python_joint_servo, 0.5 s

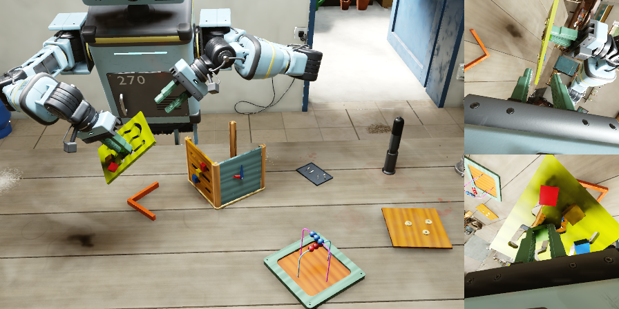R joints 108 18 -73 70 -68 86 73, 542 -5 338, -20 54 -82, -38 -81 -44, 22. L joints 106 58 -66 125 102 -54 88, 440 104 417, 28 -76 -58, 20 -54 82, 34. Torso joints 460. Base. Camera 1605 281 1049, -82 0 -57, 2 100 -2
right.servo_j([1.880, 0.315, -1.273, 1.219, -1.186, 1.501, 1.266])
right.gripper.move(0.022)
left.servo_j([1.850, 1.015, -1.153, 2.176, 1.789, -0.934, 1.530])
left.gripper.move(0.034)
torso.move(0.460)
base.move(0.000, 0.000, 0.000)

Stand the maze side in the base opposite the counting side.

right.servo_j([1.881, 0.315, -1.273, 1.219, -1.185, 1.502, 1.266])
right.gripper.move(0.000)
left.servo_j([1.801, 0.894, -1.219, 2.144, 1.624, -0.869, 1.611])
